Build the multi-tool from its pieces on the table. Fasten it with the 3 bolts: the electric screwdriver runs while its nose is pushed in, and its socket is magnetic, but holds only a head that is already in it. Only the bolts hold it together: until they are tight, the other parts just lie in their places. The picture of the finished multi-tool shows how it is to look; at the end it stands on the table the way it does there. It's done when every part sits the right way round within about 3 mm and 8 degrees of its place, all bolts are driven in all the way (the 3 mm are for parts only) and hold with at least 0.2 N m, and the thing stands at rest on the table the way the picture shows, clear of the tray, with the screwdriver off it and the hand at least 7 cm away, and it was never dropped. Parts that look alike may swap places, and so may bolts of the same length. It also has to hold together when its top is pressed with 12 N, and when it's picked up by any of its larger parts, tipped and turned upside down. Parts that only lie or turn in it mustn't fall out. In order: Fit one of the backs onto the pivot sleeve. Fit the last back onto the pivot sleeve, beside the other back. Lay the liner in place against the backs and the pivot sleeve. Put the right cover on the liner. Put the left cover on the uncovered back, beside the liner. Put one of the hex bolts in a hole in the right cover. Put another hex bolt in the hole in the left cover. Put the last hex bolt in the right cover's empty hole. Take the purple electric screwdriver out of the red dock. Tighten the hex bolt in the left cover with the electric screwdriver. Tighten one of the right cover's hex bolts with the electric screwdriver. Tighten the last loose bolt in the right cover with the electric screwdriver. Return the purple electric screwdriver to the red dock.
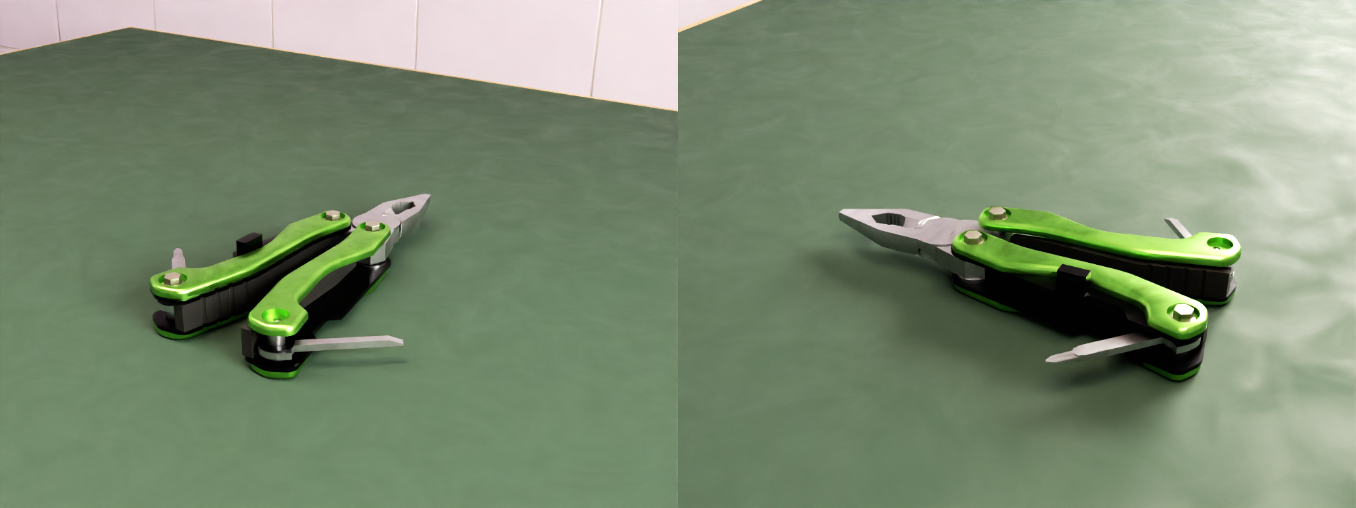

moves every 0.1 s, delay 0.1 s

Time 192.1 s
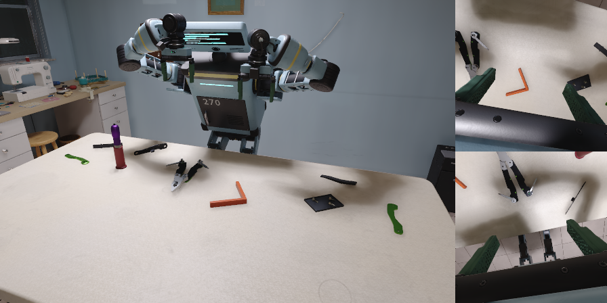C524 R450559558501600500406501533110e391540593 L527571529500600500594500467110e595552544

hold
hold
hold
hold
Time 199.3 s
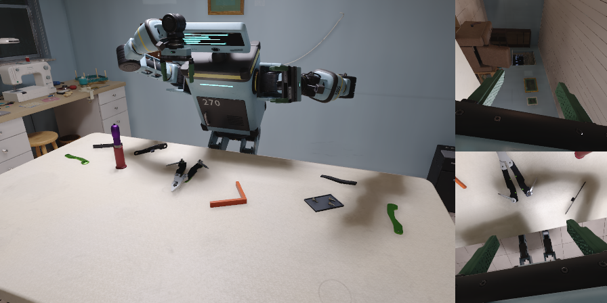C524 R450559558501600500406501533110e391540593 L535547477428486432487406532080e626566571

L500526520478509473500
L502530521480510472500
L504535521483510471495
L506541520485510470500
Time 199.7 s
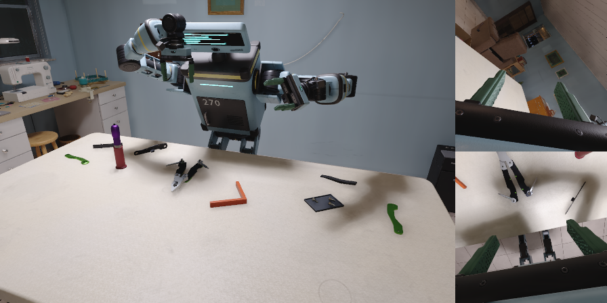C524 R450559558501600500405501533110e391540593 L536560486416500445460432562075e629568577

L509544520485511469500
L514545520485513470500
L517544519487514471496
L521545518489513471500
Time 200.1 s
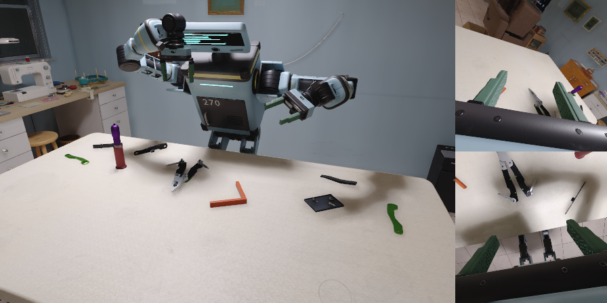C524 R450559558501600500405501533110e391540593 L542579495413528458451469581071e631571582

L525544518491512472500
L531544519494512472500
L534543519495512473497
L535543519496513474500
